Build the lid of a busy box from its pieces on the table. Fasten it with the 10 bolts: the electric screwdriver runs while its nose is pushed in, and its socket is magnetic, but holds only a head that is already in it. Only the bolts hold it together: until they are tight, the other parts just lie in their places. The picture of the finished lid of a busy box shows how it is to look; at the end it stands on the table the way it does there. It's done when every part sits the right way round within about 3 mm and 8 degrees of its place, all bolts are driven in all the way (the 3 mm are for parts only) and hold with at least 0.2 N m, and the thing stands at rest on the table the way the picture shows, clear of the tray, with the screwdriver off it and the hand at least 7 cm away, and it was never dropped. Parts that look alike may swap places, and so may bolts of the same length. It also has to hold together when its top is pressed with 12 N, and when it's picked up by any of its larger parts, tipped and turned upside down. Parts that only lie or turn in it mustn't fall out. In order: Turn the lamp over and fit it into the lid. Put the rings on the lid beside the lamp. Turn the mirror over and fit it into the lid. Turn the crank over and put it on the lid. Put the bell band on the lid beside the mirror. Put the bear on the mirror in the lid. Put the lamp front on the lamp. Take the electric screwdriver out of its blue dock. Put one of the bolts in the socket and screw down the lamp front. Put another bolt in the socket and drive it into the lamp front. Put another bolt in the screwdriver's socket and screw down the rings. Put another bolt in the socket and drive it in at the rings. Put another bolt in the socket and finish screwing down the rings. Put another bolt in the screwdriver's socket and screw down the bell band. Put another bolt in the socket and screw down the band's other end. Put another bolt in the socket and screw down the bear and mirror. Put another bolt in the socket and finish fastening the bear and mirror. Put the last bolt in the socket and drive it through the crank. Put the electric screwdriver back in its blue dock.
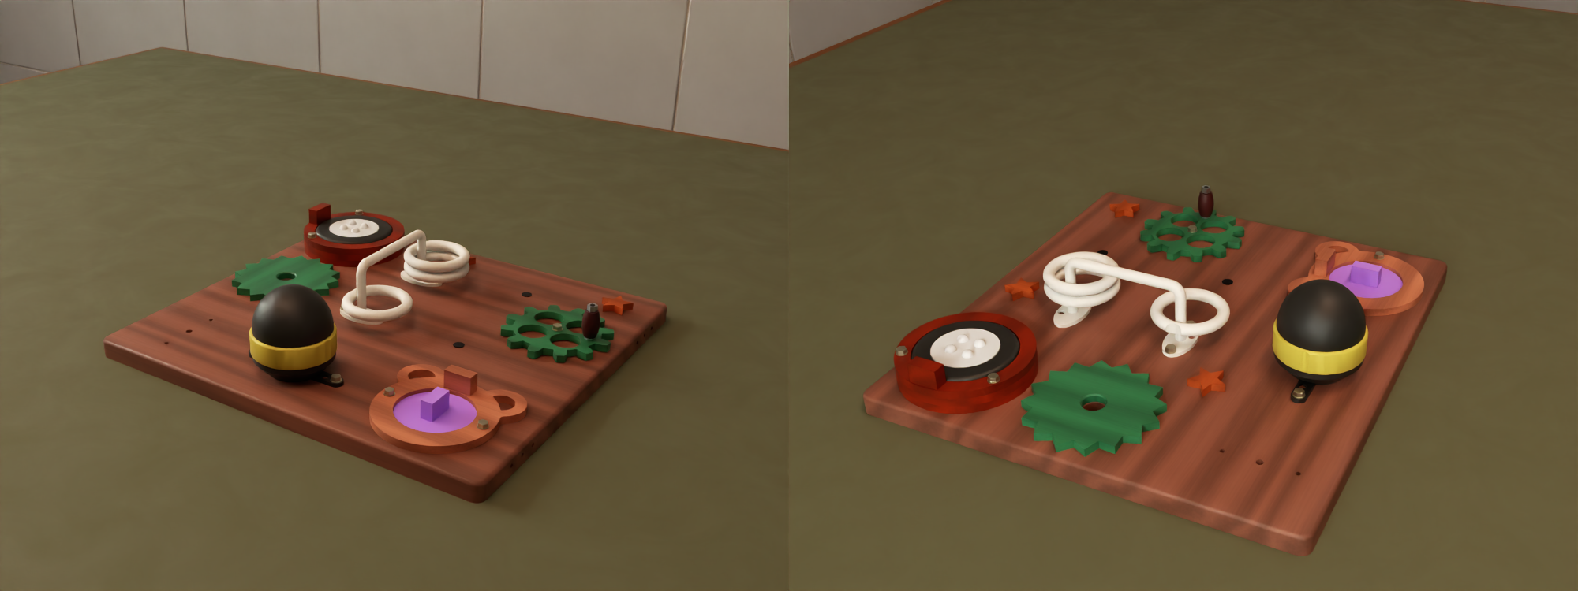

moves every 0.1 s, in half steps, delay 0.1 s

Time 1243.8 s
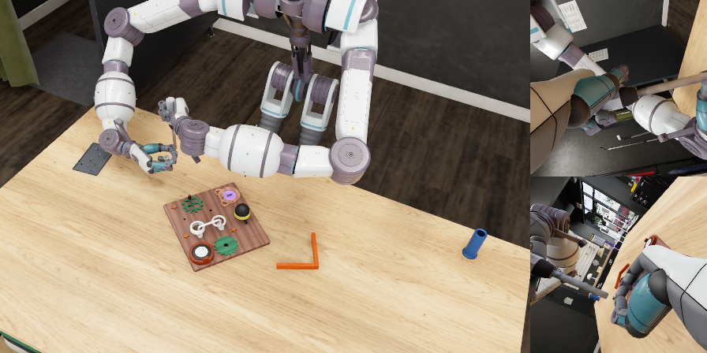C547 R444818571598493516516508402000t524549633i528564635m509554584e385767685 L425777577411529534469516406000t581381597i531458582m508455574e574764516

L506506496
L506510498500502500500
L504512498
L502510500
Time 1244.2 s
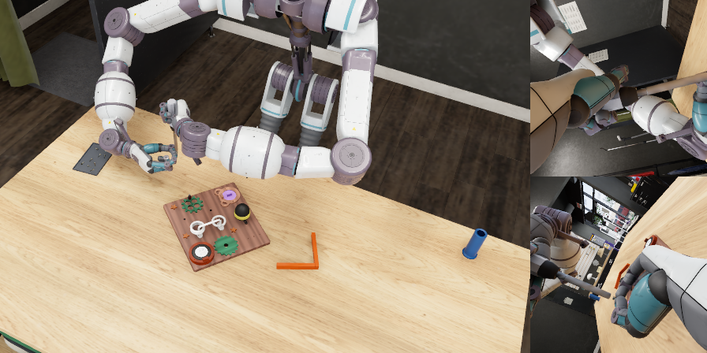C547 R444818571598493516516508402000t524549633i528564635m509554584e385767685 L427779576411528535468515406000t581381597i531458582m508455574e575765516

L500506500
L502504500
hold
hold
